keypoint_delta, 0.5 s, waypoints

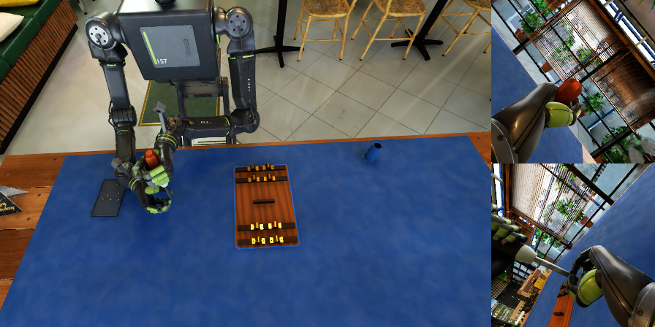R -242 699 313, 100 -7 -3, -3 0 -100, 0, tips 18 39 106, 20 52 108, 6 45 64, -11 43 57, -22 42 51. L -287 520 281, -66 -12 -75, -75 13 64, 0, tips 35 -64 102, 20 -37 68, 5 -36 68, -9 -32 64, -22 -30 62. Base. Camera 824, -2 85 53, 100 2 0

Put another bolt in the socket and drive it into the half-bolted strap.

R499500500t500504498i500496498m500500500r500500500l500500500 L495500503514501487516501489t499498499i502491489m499490490r498489488l499489485 B500500500
